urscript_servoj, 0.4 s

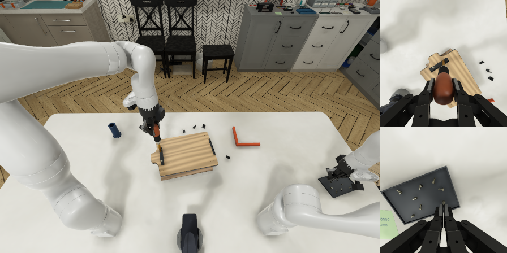R joints -107 69 -80 116 75 73 170, 237 -670 806, 0 0 -100, 8 100 0, 2. L joints 39 9 9 104 -2 67 -98, 364 143 1026, 0 0 -100, 93 -37 0, 34. Camera -84 -1 1581, 63 -1 -77, -1 -100 0
servoj([-1.8644, 1.2052, -1.4034, 2.0320, 1.3058, 1.2665, 2.9679]) # right
rq_move(250) # right
servoj([0.6803, 0.1619, 0.1572, 1.8231, -0.0292, 1.1618, -1.7028]) # left
rq_move(153) # left

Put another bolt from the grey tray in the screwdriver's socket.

rq_move(255) # right
servoj([0.6811, 0.1592, 0.1570, 1.8231, -0.0279, 1.1613, -1.7042]) # left
rq_move(254) # left
